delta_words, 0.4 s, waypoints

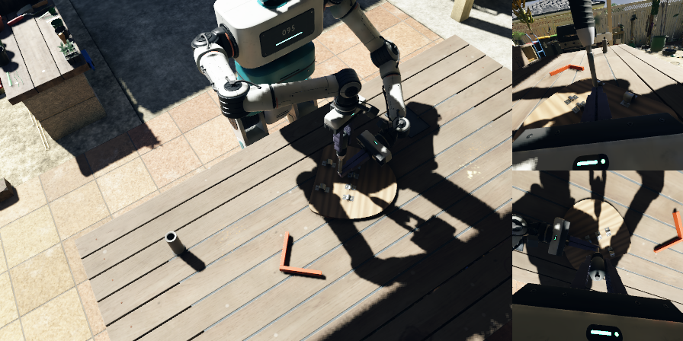R 147 1064 831, 0 100 0, -74 0 -67, 31. L 153 1239 840, -83 25 -50, -51 0 86, 2. Base. Camera 1287, -10 81 57, 99 12 0

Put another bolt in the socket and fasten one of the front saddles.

R down 2 away 4 ccw 45 close 9 L up 2 near 1 tipaway 0 close 2 B500500500
